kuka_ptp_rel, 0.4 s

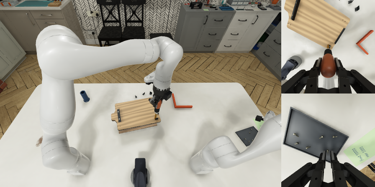R joints -77 43 -10 102 12 37 102, 218 -766 796, -1 0 -100, 67 -74 -1, 12. L joints 59 27 -1 78 1 74 -102, 308 -98 1026, 0 1 -100, 67 -75 0, 34. Camera -84 -1 1581, 63 -1 -77, -1 -100 0

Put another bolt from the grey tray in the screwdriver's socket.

R: PTP_REL {A1 -1.05, A2 0.77, A3 -0.77, A4 -0.24, A5 1.27, A6 -0.46, A7 2.92}
R: GRIP(9.0)
L: PTP_REL {A1 0.24, A2 -0.16, A3 0.04, A4 -0.43, A5 0.11, A6 0.62, A7 -0.32}
L: GRIP(0.3)
